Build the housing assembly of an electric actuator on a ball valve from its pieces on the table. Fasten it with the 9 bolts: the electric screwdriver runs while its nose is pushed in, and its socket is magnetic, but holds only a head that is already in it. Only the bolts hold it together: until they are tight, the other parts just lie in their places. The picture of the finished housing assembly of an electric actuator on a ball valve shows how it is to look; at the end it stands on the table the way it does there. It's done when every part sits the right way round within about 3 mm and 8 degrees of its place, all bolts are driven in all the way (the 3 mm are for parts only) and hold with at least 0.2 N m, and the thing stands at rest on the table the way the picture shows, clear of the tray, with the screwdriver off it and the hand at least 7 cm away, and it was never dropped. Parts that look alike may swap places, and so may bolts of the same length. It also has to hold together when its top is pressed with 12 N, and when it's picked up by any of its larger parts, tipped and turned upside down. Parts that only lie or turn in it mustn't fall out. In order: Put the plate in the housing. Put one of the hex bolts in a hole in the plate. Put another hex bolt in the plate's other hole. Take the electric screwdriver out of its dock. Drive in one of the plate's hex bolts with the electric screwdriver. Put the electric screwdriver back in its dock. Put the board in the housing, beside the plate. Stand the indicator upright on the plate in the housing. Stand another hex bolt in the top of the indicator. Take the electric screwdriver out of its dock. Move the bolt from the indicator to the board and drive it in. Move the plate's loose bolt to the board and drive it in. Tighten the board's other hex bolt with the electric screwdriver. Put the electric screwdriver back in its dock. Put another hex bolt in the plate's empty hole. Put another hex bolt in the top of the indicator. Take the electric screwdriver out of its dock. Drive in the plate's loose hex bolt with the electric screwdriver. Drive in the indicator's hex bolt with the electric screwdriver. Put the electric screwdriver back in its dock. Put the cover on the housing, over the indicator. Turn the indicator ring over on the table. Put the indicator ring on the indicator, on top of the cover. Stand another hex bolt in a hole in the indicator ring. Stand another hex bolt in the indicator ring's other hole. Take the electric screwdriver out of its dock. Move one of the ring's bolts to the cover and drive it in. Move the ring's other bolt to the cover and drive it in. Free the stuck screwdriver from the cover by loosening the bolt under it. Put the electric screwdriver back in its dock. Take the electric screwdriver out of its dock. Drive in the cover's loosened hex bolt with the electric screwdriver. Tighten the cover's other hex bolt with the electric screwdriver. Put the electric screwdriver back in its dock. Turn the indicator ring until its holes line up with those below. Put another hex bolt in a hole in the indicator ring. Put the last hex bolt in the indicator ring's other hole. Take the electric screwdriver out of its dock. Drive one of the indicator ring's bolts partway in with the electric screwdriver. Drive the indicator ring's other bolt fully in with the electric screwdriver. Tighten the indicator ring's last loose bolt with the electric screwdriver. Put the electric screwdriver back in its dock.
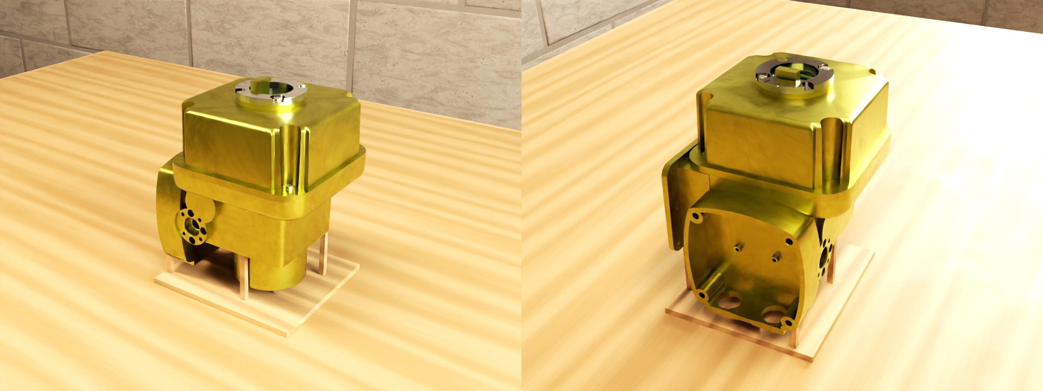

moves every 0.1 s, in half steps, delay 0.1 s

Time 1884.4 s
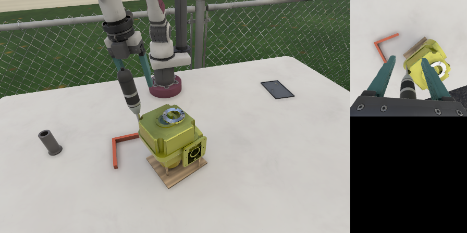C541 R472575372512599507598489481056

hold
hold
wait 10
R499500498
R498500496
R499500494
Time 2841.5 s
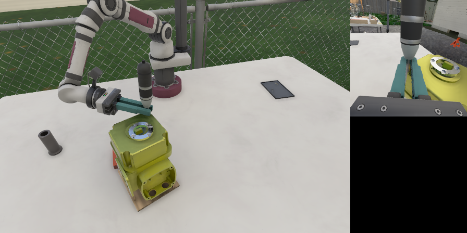C541 R480589360596516476476499403009

hold
hold
hold
hold
R501500502504498498515
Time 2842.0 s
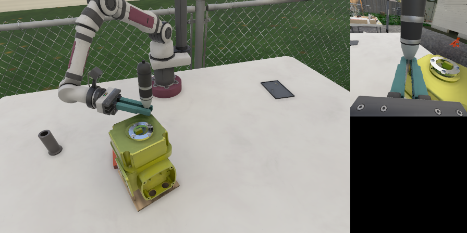C541 R480589360596516477477499403010

R501500502504500498507
hold
R503500501502500499500
R502500499500504500500
R501500497500518500500
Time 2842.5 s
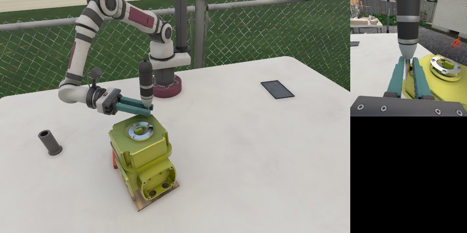C541 R480589361596515477477500403016

R498500496500532500500
R497500495500538500500
R497500495500538500500
R499498494500538500500
R500498496500538500500
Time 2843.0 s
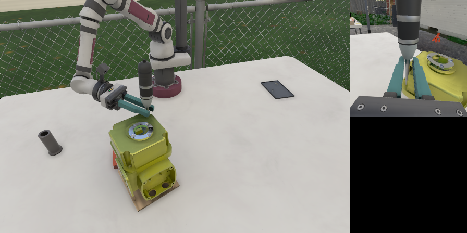C541 R480589359585515450449500414016

R498500496500538500500
R497500495500538500500
R497500495500538500500
R497500495500538500500
R495500496500538500500
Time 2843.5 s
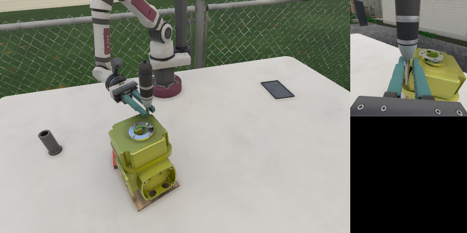C541 R479590358562515423422500437016

R495498496500538500500
R495500496500538500500
R496500497500532500500
R497500499500520500500
hold
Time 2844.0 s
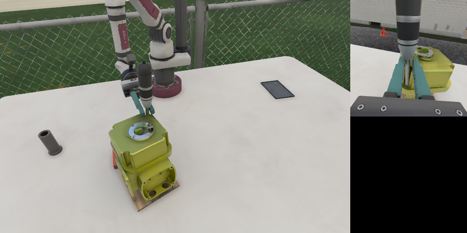C541 R478590358535515408407500465016

hold
R500500500500498500483
hold
hold
hold
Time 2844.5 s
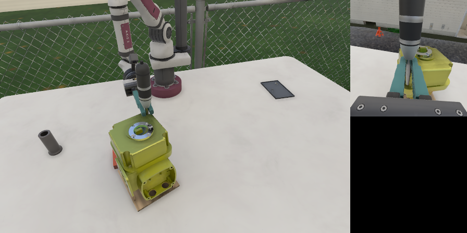C541 R478590358534515407406499465010

R502500499501500497500
hold
R502500499501496497500
R502500499501486497500
R503500501501476497500
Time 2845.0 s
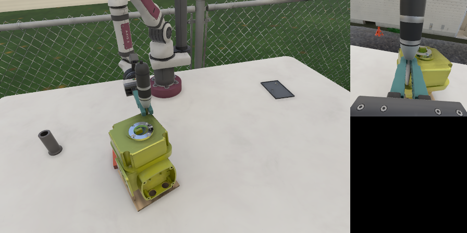C541 R478590358536515408407499464010

R504500503501470497500
R504500503501470497500
R503500501502472499500
R503498501504472498500
R505498502503472496500
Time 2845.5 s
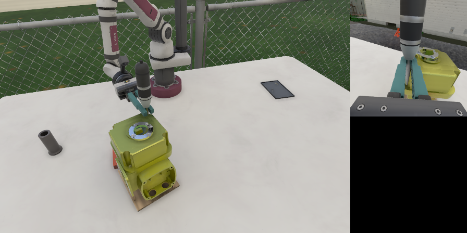C541 R479590358559515421420499440010

R504498503501472497500
R504498503501472497500
R503498501501472497500
R504498503501472497500
R502498504501472497500
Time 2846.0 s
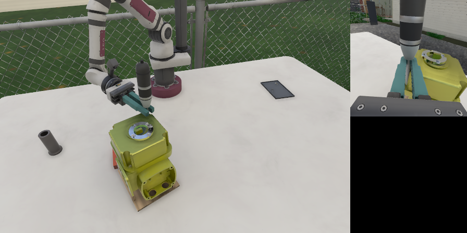C541 R479589359578515439439499421010

R502500504503470496500
R502500504504470498500
R504502503502472499500
R502502504502474499500
R502502504504474498500
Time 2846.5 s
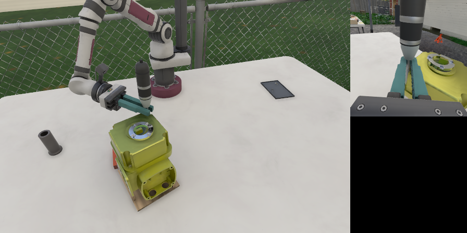C541 R480589360592515463463499407010

R502502504504474498500
hold
hold
hold
hold
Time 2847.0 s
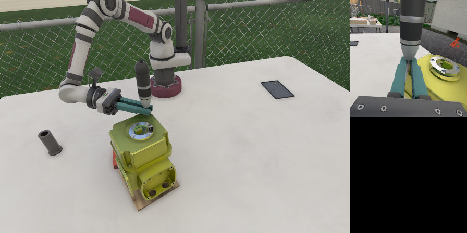C541 R480589360596515476476499403010

hold
hold
hold
hold
hold
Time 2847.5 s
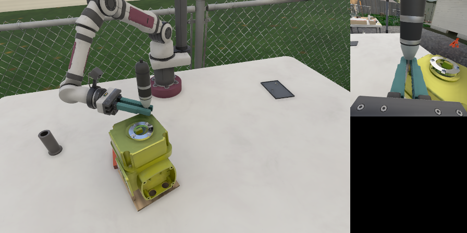C541 R480589361596515476476499403010

hold
R501500502503498501514
R501500502503498501507
hold
hold
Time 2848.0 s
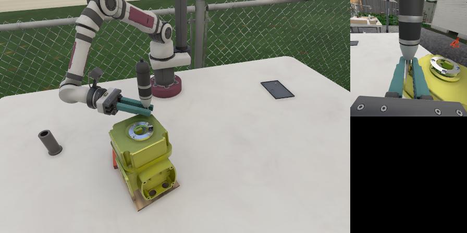C541 R480590361596515476476499403024

R500500500502500499500
hold
R499500498500508500500
R500500496500524500500
R499498494500534500500
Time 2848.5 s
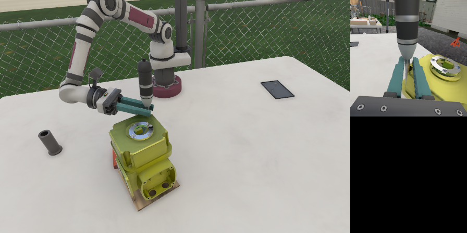C541 R480590360595515473472500404017

R497498495500538500500
R497500495500538500500
R498500496500538500500
R498500496500538500500
R497500495500538500500
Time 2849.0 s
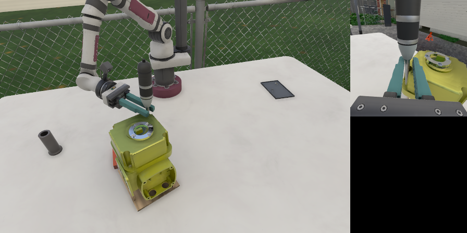C541 R479589359580515442441500419017

R497500495500538500500
R497500495500538500500
R498500496500538500500
R496500497500538500500
R495498496500538500500
